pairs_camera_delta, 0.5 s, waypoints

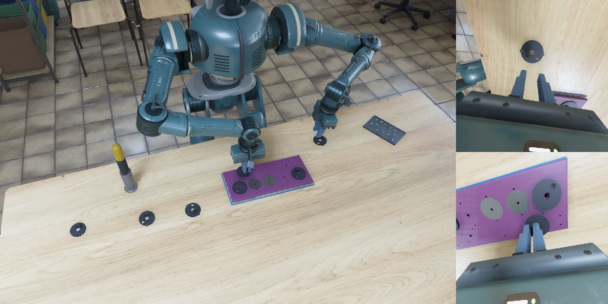R 67 60 1224, 0 64 77, -96 21 -18, 7. L 351 -81 1322, -9 61 79, 16 79 -59, 24. Base. Camera 1031, 1 -64 -77

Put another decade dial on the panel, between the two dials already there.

R: position x=-1 y=+6 z=+7 rotation rx=+0.2 ry=-0.7 rz=+0.0 grip=-6 | L: position x=+24 y=-11 z=+25 rotation rx=-1.8 ry=+0.4 rz=-6.8
